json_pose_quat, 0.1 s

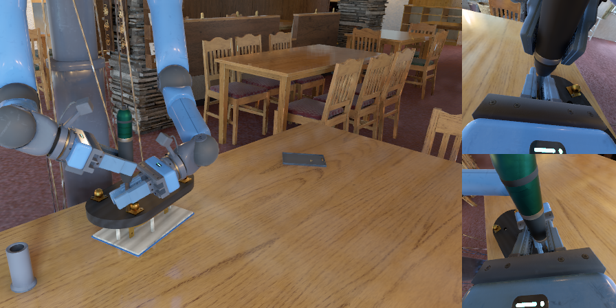R 528 -106 216, 11 87 -48, 99 -14 -4, 30. L 526 -126 140, 3 -96 -29, -100 -4 4, 14. Base. Camera 1291 -403 573, -74 55 -38, 58 81 3
{"right": {"position": [0.528, -0.106, 0.216], "rotation": [0.344, -0.657, -0.558, -0.373], "gripper": 0.030}, "left": {"position": [0.526, -0.126, 0.140], "rotation": [0.424, 0.586, -0.547, 0.420], "gripper": 0.014}, "base": [0.000, 0.000, 0.000]}

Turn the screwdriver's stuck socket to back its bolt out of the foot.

{"right": {"position": [0.527, -0.103, 0.216], "rotation": [0.338, -0.658, -0.562, -0.370], "gripper": 0.000}, "left": {"position": [0.527, -0.126, 0.139], "rotation": [0.419, 0.591, -0.540, 0.429], "gripper": 0.000}}
